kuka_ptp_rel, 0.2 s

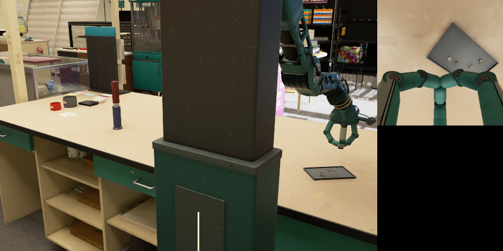R joints 2 34 49 -29 -52 -128, 611 -53 86, 2 3 -100, -75 66 1, 1, tips 0 -8 136, 7 4 137, -9 5 135. Torso joints 777. Base. Camera -713 -377 543, 77 57 -28, 60 -80 -1

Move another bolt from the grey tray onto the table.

PTP_REL {A1 -0.19, A2 -0.41, A3 0.64, A4 -0.30, A5 -0.53, A6 0.63}
GRIP(0.0)
SET_index({index_x -1.6, index_y 0.1, index_z -0.1})
